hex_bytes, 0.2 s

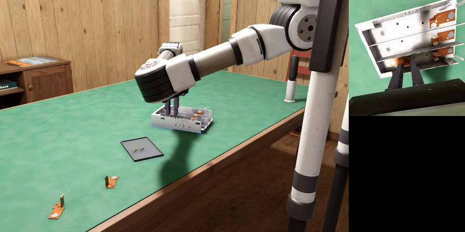R -9 404 1128, 0 100 0, 93 0 -38, 19. Base. Camera 1224, 0 35 94, 100 0 0

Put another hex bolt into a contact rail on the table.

7527F473781D88F7E3B9E800800800
